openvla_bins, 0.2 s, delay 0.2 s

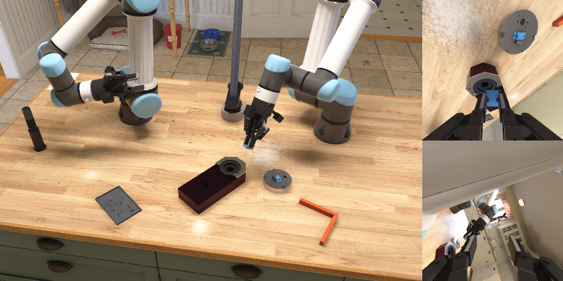R -262 -200 1373, 98 -17 -11, -18 -52 -84, 54. L 135 -1 1369, -30 91 30, 41 41 -82, 20. Camera 1025, -1 -77 -64

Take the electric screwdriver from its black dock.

121 103 108 134 130 131 161 158 147 129 147 141 115 41
